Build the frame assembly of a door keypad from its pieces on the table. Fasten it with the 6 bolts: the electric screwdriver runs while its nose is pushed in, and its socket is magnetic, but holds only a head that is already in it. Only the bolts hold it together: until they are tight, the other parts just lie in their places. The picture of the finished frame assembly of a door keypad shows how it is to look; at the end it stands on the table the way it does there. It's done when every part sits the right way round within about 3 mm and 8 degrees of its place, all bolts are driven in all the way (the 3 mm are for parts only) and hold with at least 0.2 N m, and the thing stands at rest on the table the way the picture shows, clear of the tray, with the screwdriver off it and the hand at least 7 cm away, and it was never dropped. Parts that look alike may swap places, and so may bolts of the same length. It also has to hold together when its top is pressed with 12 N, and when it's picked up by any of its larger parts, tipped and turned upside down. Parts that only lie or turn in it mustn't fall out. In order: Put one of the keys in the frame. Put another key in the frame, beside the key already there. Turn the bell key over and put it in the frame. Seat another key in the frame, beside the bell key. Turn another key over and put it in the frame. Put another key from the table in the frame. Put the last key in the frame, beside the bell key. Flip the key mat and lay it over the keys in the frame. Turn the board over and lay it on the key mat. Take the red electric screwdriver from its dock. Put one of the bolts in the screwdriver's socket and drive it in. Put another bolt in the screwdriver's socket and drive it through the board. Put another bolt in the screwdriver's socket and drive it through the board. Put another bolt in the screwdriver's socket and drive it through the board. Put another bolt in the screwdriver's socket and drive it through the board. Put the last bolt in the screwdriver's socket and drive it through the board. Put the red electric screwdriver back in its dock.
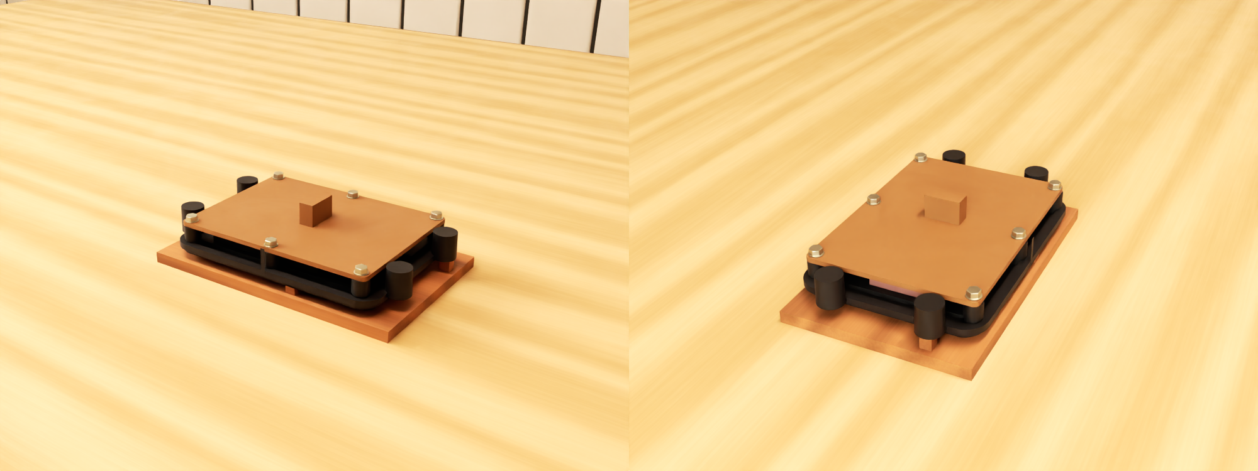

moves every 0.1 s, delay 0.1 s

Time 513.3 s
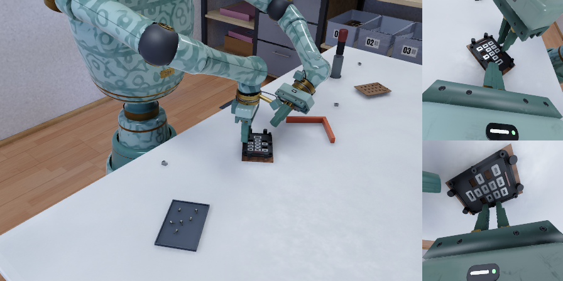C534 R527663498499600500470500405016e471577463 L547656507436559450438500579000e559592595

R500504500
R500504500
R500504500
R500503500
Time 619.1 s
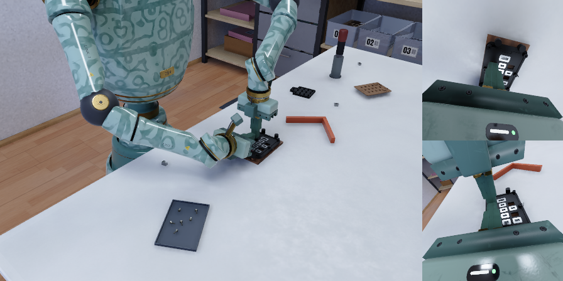C534 R531662500560529575578500438000e433615460 L534664502500600499578500438000e557579565

R499501497 L501502501
R499502498501500499500 L501503501
R499503498501500499500 L501503501
R499503500 L501503501
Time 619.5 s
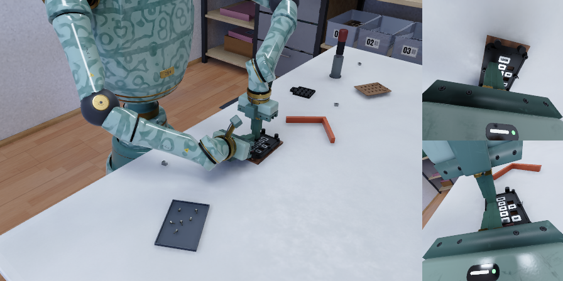C534 R531662499560527575578500438000e433616461 L535665503500600499578500438000e557580565

R500502500 L500503500
R500502500
L499501500
hold
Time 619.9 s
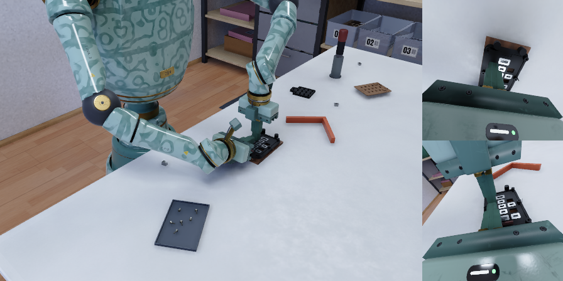C534 R531664498560526576578500438000e434616462 L535667503500600499578500438000e557581565

hold
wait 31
R500500501
R500501501
L499501500
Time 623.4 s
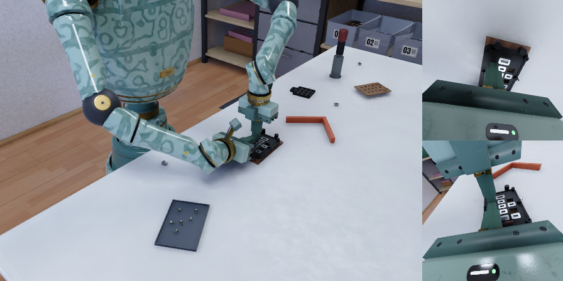C534 R531664498560526576578500438000e434616462 L535667503500600499578500438000e557581565

hold
R500501501 L499501499
hold
hold
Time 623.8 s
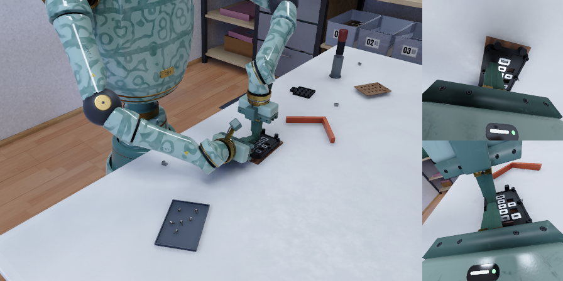C534 R531664499560526576578500438000e434616462 L535667503500600499578500438000e556581565

hold
hold
hold
hold
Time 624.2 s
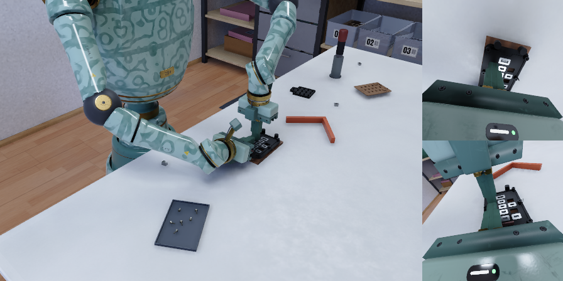C534 R531664499560526576578500438000e434616462 L535667503500600500578500438000e556581565

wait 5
R500501501
L499500499
R501501502
R502501503 L498500498
hold
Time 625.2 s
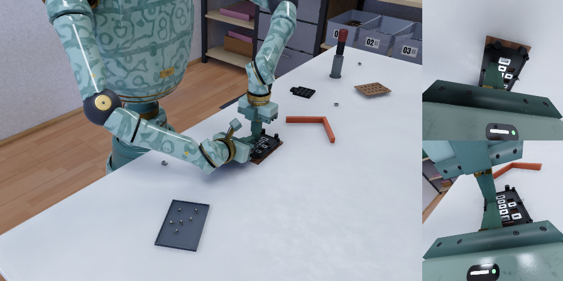C534 R531664499560526576578500438000e434616462 L535667502500600500578500438000e556581565

hold
hold
hold
hold
hold
hold
hold
R502501504
hold
hold
R502501505
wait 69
R503500505 L498499498
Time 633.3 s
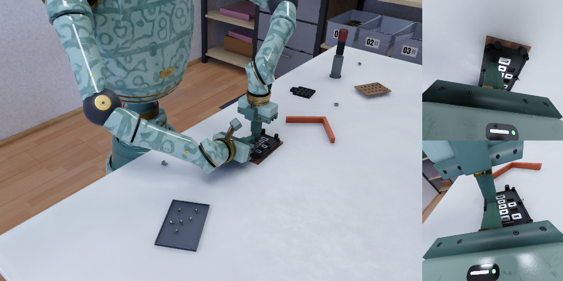C534 R531664499560526575578500438000e434616462 L535667502500600500578500438000e556581564

hold
R503499505
L498499497
hold
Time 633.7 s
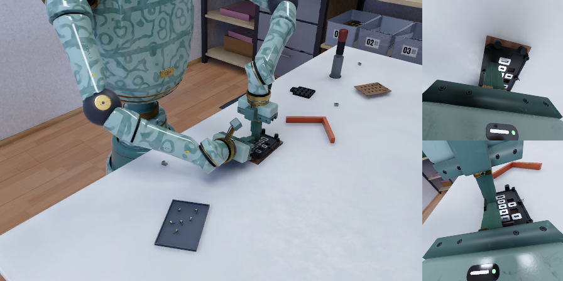C534 R531664499560527575578500438000e434616462 L535667502501600500578500438000e556581564

hold
hold
hold
hold
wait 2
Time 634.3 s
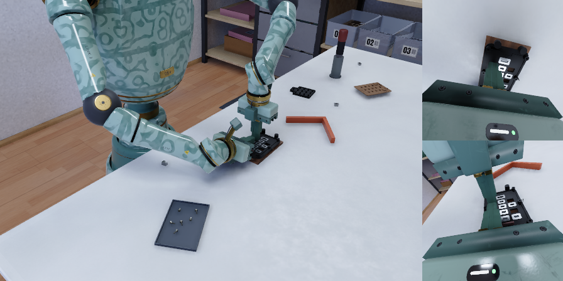C534 R531664499560527575578500438000e434616462 L535667502501600500578500438000e556581564

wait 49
R503498505
hold
hold
hold
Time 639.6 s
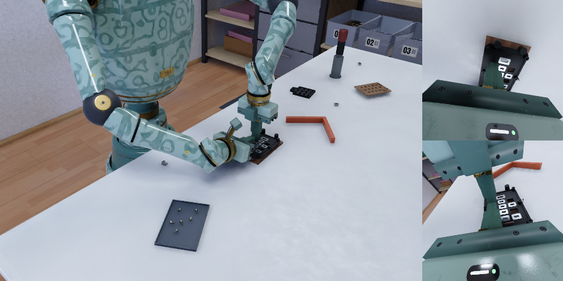C534 R531664499560527575578500438000e434616462 L535667502501600500578500438000e556581564

hold
hold
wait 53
R502497505
R503497505
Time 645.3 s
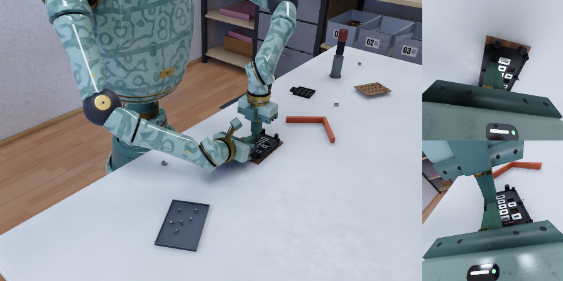C534 R531664499560527575578500438000e434616462 L535667502501600500578500438000e556581564

R503497505 L497498497
hold
R503497505 L497497497
hold
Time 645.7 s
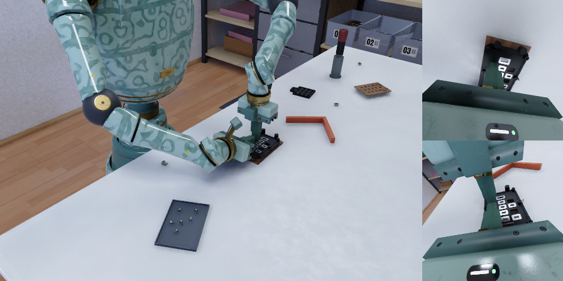C534 R531664499560527575578500438000e434616462 L535667502501600500578500438000e556581564

hold
hold
hold
hold
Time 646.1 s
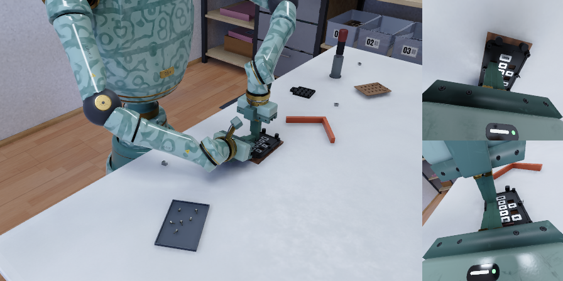C534 R531663500560527575578500438000e434616462 L534666502500600500578500438000e556581564

hold
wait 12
R501498503
hold
hold
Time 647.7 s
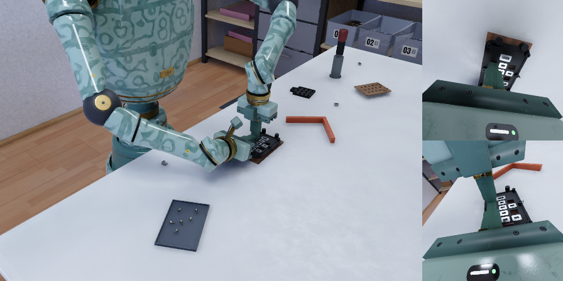C534 R532663500560527575578500438000e434616462 L534666502500600499578500438000e556581564

hold
hold
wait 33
R500498501 L501499500
R499498500 L502499501
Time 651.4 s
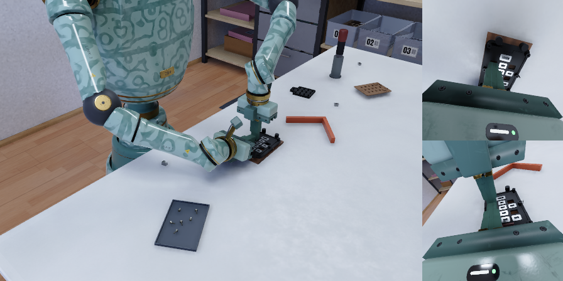C534 R532663500560527575578500438000e434616462 L534666502500600499578500438000e556581564

R498498498 L503499502
R497499497 L502499503
hold
L500500501
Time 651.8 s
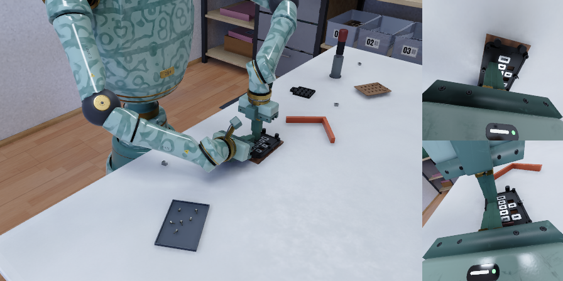C534 R531663499560526576578500438000e434616461 L535666502500600499578500438000e557581565

R500499500
hold
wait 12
R500501500
L499501501
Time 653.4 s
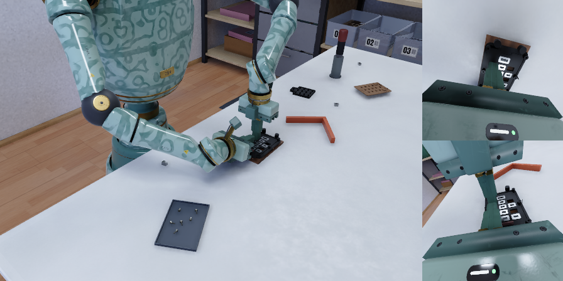C534 R531663499560526576578500438000e434616461 L535666503500600499578500438000e557581565

R500502499 L499502501
R499502499 L499502500
hold
hold
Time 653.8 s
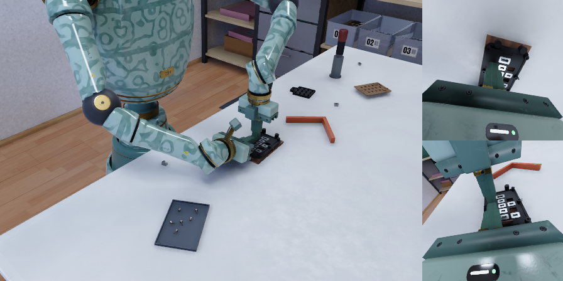C534 R531664498560526576578500438000e434616462 L535666503500600499578499438000e557581565

hold
hold
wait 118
L500501501
R500499500 L500500501
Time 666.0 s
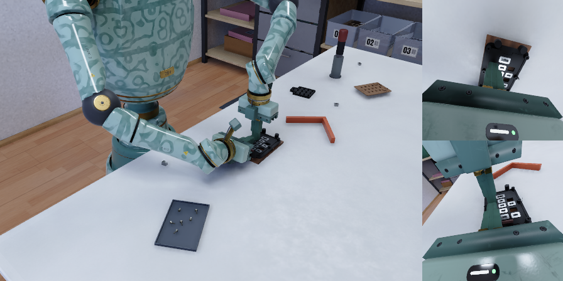C534 R531664498560526576578500438000e434616462 L535666503500600499578499438000e557581565

L501499502
R500498501 L501496502
R501497501 L500494502500499500528
R501497501 L500493502500496500500
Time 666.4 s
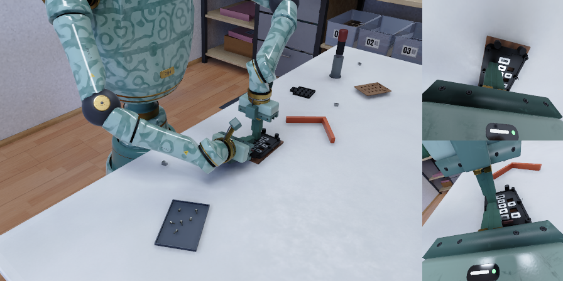C534 R531663498560526576578500438000e434616462 L535666503500600499578500437000e557580566

R501498502 L499494502500493500500
R500498502500501500500 L497495502500488500500
L494497502500484500500
L493499502500481500500
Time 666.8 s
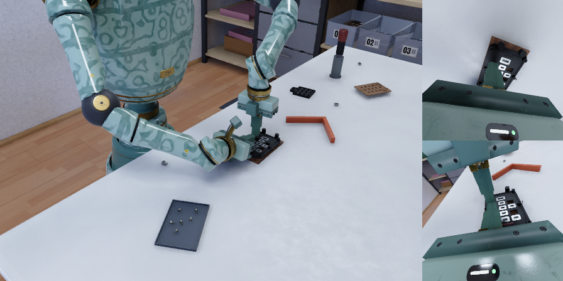C534 R531663499560526575578500437000e434616461 L535663504500600499584500446000e558580567

R500500500 L493500501500481500500
L494501501500484500500
L495502501500488500500
L496503500500493500500
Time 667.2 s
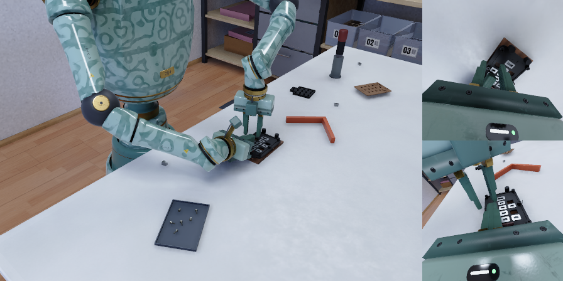C534 R531663499561526575578500437000e433616461 L532663505500600499596500472028e557582568

L497504500500496500500
L499503500
L500502500
hold
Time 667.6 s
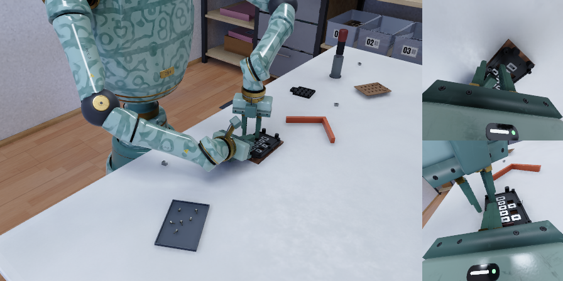C534 R531663499561526575578500437000e433616461 L531665504500600499597500478028e557584567

hold
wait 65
R500501500 L500501501
R500502500 L500502501
L499502501
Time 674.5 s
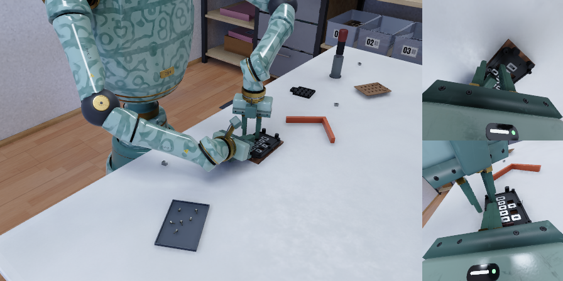C534 R531663499561526575578500437000e434616461 L531665504500600499597500477028e557584568

R499501501 L499502501
R499501500 L499502501
R499501500
hold
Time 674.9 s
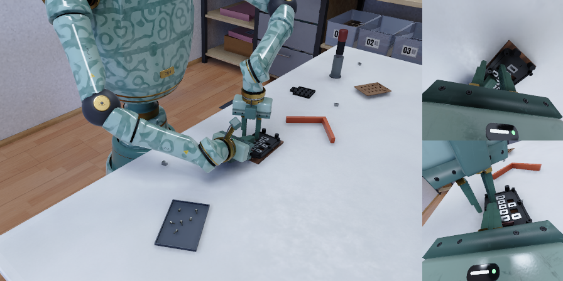C534 R531663499561526575578500437000e434616462 L531666505500600499597500477028e556585568

L499500500
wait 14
R500500501
R500501501 L499500499
hold
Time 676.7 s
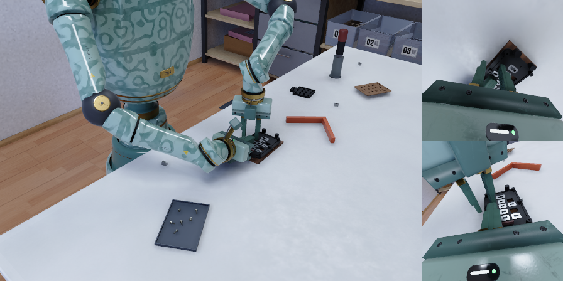C534 R531664499561526575578500437000e434616462 L531667505500600499597500477028e556585568

R500500501 L499500499
hold
R501501501
L500500499
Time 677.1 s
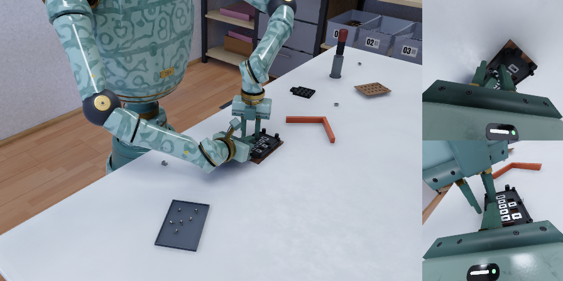C534 R531664499561526575578500437000e434617462 L531667504500600499597500477028e556585567

hold
hold
L499500500
hold
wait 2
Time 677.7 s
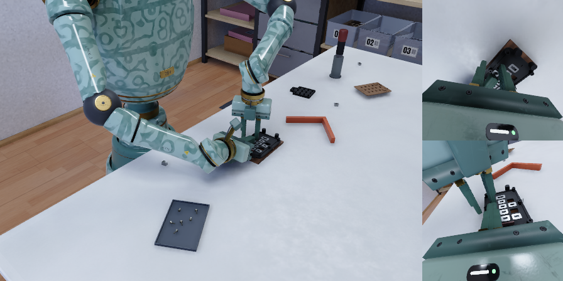C534 R531664499561526575578500437000e434617462 L531667504500600499597499478028e556585567

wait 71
R501501501 L499500499
hold
R501500502
hold
hold
hold
hold
hold
hold
hold
hold
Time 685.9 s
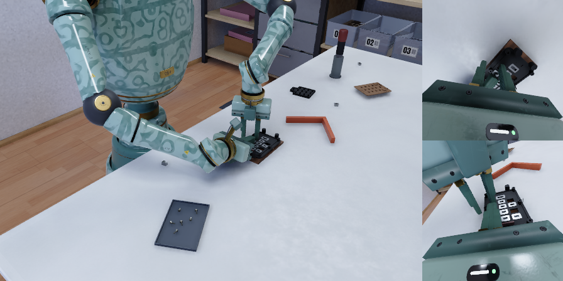C534 R531664499561526575578500437000e434617462 L531667504501600500598499478029e556585567

hold
hold
hold
hold
hold
hold
hold
hold
hold
L499500498
hold
hold
hold
hold
L498500499
hold
hold
hold
hold
hold
hold
hold
hold
hold
hold
hold
hold
hold
hold
hold
R502500503
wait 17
R501499503
hold
L498500498
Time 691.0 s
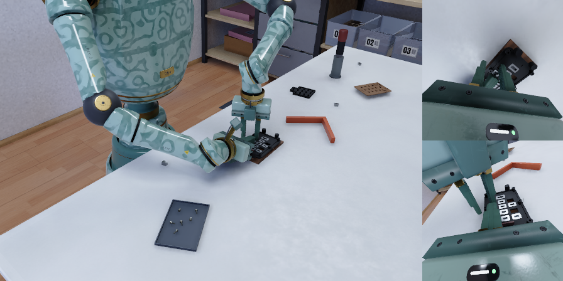C534 R531664499561526575578500437000e434616462 L531667504501600500598499478029e556585567

hold
hold
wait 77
R502498503
hold
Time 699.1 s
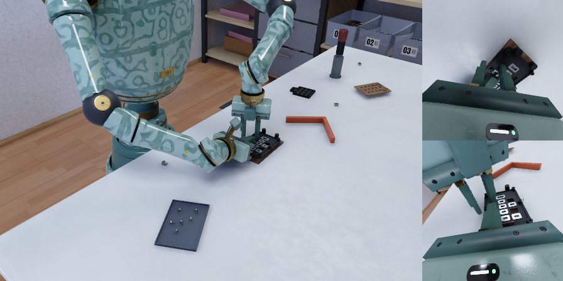C534 R531664499561527575578500437000e434616462 L530667504501600500598499478029e556585566

R501498503 L499499499
hold
L498499498
hold
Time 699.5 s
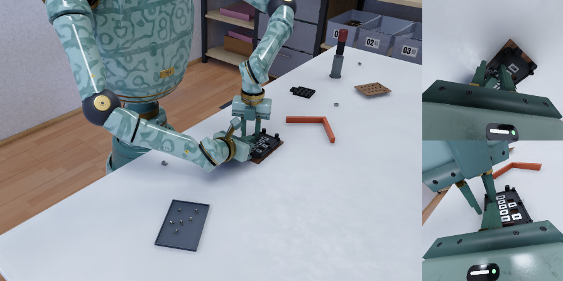C534 R531664499561527575578500437000e434616462 L531667504501600500598499478029e556585567

hold
hold
hold
hold
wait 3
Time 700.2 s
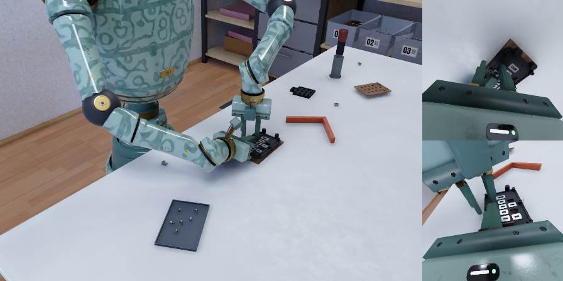C534 R531664499561527575578500437000e434616462 L531667504501600500598499478029e556585566

hold
hold
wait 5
L498498498
hold
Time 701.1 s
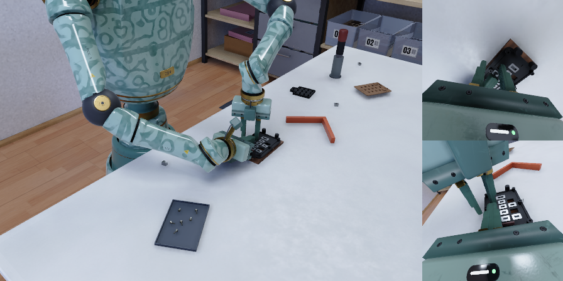C534 R531664499561527575578500437000e434616462 L531667504501600500598499478029e556585566

hold
hold
hold
hold
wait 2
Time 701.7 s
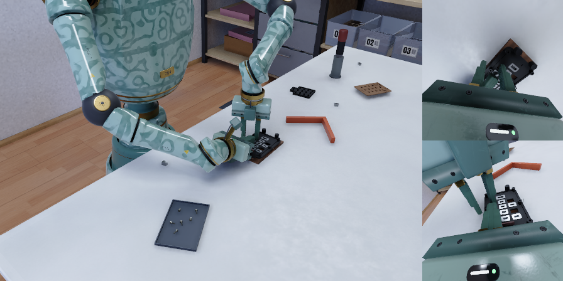C534 R531664499561527575578500437000e434616462 L530666504501600500598499478029e556585566

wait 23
R502498503
hold
hold
hold
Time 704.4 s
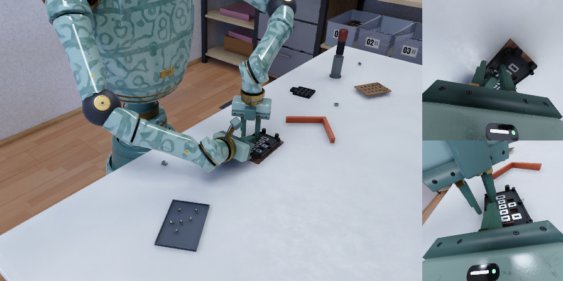C534 R531664499561527575578500437000e434616462 L531666504501600500598499478029e556585566

hold
L498498498
hold
hold
hold
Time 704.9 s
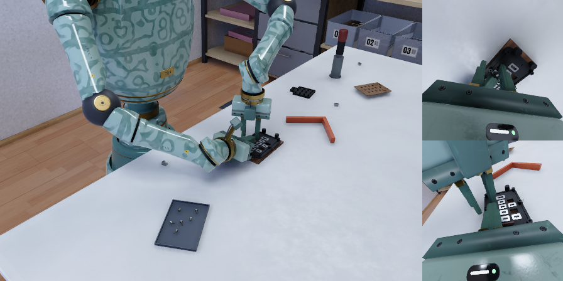C534 R531664499561527575578500437000e434616462 L531666504501600500598499478029e556585566

hold
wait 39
R501498504
L498498499
R501498503
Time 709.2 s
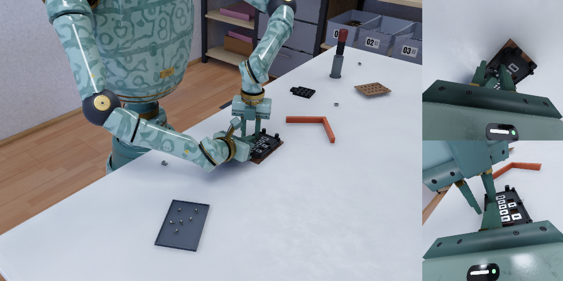C534 R531664499561527575578500437000e434616462 L531666504501600500598499478029e556585566

R501498503 L499498498
hold
L500499500
hold
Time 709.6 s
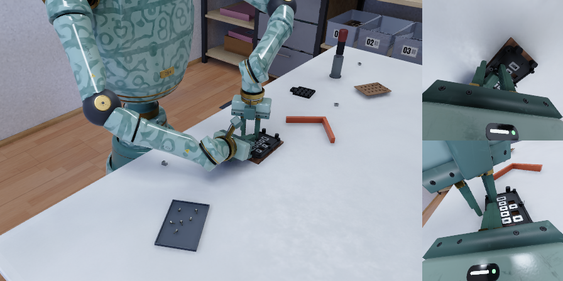C534 R532663500561526575578500437000e434616462 L530666503500600499597500477028e556585566

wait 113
R500499500
R499498499 L500500501
R499496499 L501499502
R498494498 L501499502
R499494496500499500514 L501498502
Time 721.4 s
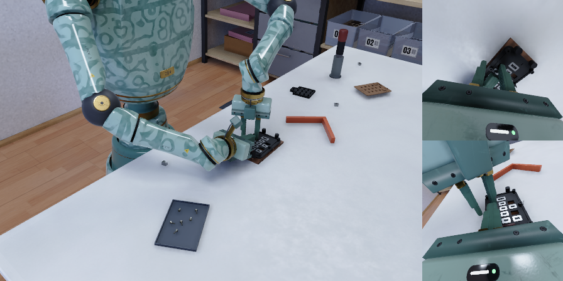C534 R531662500561526575578500437000e434616462 L530666504500600499597500477028e556585567

R500494494500499500507 L501498503
R503495494500498500518 L502499502
R506497494500498499500
R509499494500497499522
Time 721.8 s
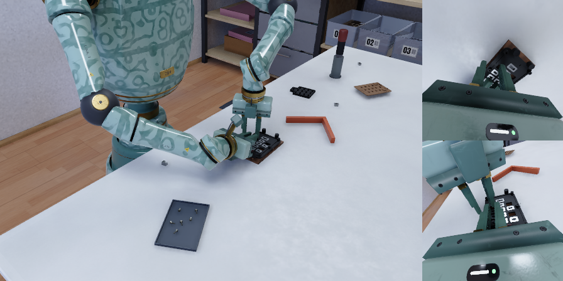C534 R531660498560526576578500438010e434615460 L531665505500600499597500477028e557584568

R511499494500497500500
R511500494500497500519 L500499501
R510500494500497500500
R508501496500497500510
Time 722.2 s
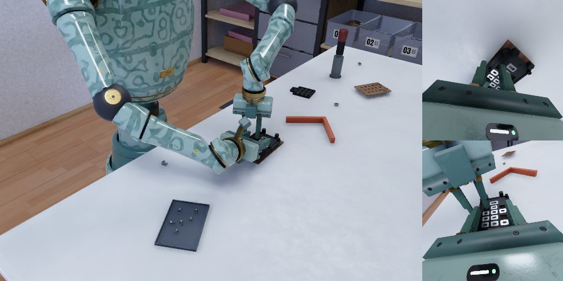C534 R536660495556526579581500442062e442612462 L531665505500600499597500477028e557584568

R506501498
R503503500
R501504501
R500503502
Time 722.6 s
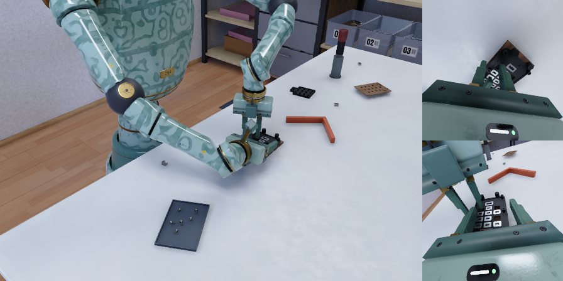C534 R539661493554525580583500444072e449610465 L531665505500600499597500477028e557584568

R500502501
R500502500
hold
hold
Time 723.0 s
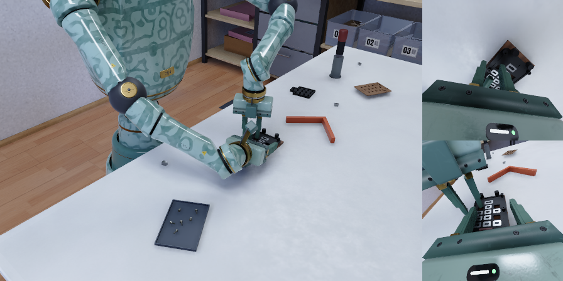C534 R539662494554525580583500444072e450611466 L531665505500600499597500477028e557584568

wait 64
L499500500
R500501500 L499501500
R500502500 L499502500
R500502500 L499502500
